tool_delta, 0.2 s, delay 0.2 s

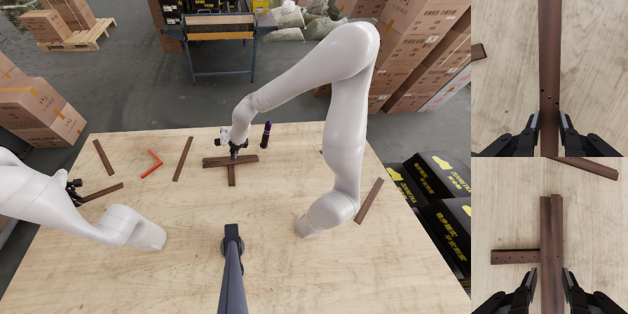R -16 700 498, -17 98 11, -7 -13 99, 38. L -702 732 267, 5 100 1, 43 -2 -90, 27. Camera 814, 0 83 56, 100 0 0

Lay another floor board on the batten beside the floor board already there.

R489502465503529503500 L549506477496511502491
